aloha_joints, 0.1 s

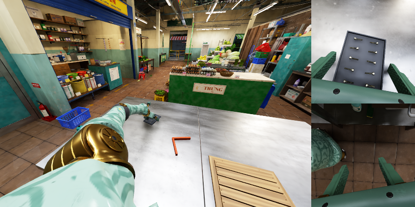R joints 25 50 -8 121 116 -135 24, 420 -325 133, 10 18 -98, 87 -50 0, 64. L joints 46 71 -65 37 132 -27 -23, 455 781 17, 56 30 -77, 47 -88 0, 110. Torso joints 287. Base. Head 63 29. Camera 128 81 589, 40 78 -48, 89 -46 0
[0.797, 1.235, -1.143, 0.637, 2.298, -0.476, -0.402, 1.00, 0.436, 0.873, -0.134, 2.104, 2.031, -2.364, 0.424, 0.58, 0.287, 0.000, 0.000, 0.000, 1.097, 0.502]

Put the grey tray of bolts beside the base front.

[0.798, 1.230, -1.141, 0.630, 2.298, -0.477, -0.405, 1.00, 0.436, 0.872, -0.134, 2.103, 2.031, -2.364, 0.424, 0.58, 0.287, 0.000, 0.000, 0.000, 1.095, 0.502]
